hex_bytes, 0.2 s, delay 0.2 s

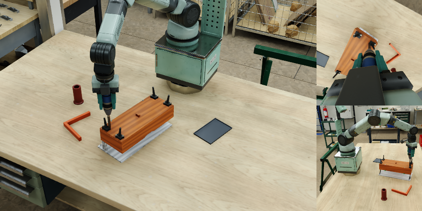R -190 1000 1316, 0 100 -1, -100 0 -4, 37. Camera 1239, 0 61 80, 100 0 0

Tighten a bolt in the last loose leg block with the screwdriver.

800800800800800800B62
